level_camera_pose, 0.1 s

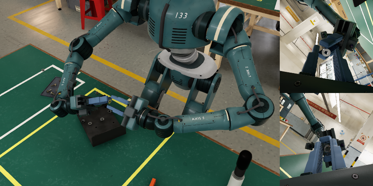R -129 662 731, 92 -35 -18, -38 -71 -59, 15. L -106 665 716, -83 0 55, -39 71 -59, 27. Base. Camera 867, -1 65 76, 100 1 0
R468665433592465482462429441015 L474666429417500555461571441027 B500500500

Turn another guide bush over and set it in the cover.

R468665433592465482462429441000 L473666429
